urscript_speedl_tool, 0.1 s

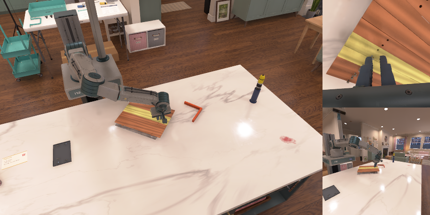R -23 977 898, -9 95 31, -95 1 -30, 12. Base. Camera 1047, -1 70 71, 100 1 0

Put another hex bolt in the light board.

speedl(in_tool([0.011, 0.191, -0.010, -0.13, 0.40, -0.53]), a=5)
rq_move(227)
set_base([0.000, 0.000, 0.00])
